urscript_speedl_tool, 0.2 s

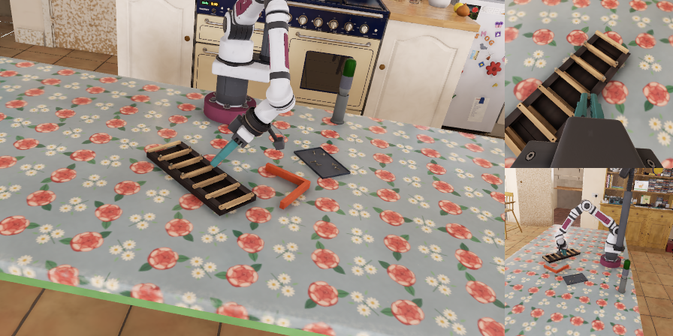R -20 604 1026, -55 83 11, 22 2 98, 6. Camera 644, 6 51 86, 99 -12 0

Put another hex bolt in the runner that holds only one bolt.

speedl(in_tool([-0.004, 0.000, 0.005, 0.00, 0.00, 0.00]), a=5)
rq_move(237)
